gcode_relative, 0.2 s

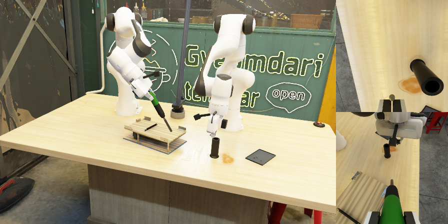R 569 13 312, -12 68 -73, 98 18 0, 30. L 546 320 152, 9 -7 -99, -99 8 -9, 2. Camera 1814 462 717, -90 -27 -34, -29 96 3

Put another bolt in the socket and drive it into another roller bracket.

T1 G91 G1 X31.5 Y-12.9 Z-1.0 A4.3 B0.5 C-0.1 S0.0
T2 G91 G1 X13.8 Y-38.8 Z5.9 A-3.2 B1.2 C3.6 S0.0
